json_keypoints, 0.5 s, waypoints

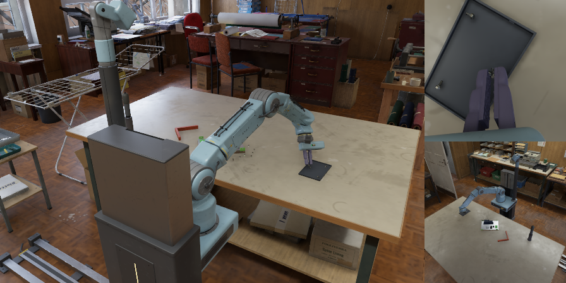R 618 -216 795, -46 -36 -81, -61 80 -1, 6. Base. Camera -696 -570 1543, 75 49 -44, 54 -84 -2
{"arm": {"points": [672.7, -172.7, 892.3, 625.6, -225.9, 794.8, 610.0, -205.4, 794.5]}, "base": [0.0, 0.0, 0.000]}

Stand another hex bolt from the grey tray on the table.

{"arm": {"points": [616.4, -99.5, 921.5, 622.3, -114.2, 802.1, 606.6, -101.5, 801.5]}}
